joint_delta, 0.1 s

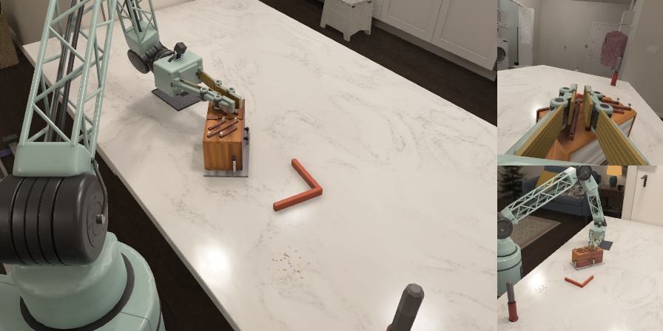R joints -15 58 103 -50 100 -16, 624 -103 136, -44 -89 -6, -90 44 2, 15. Torso joints 11. Base. Camera -384 -426 822, 73 20 -65, 26 -97 0

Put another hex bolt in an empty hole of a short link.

R494485507494492483500 B500500500
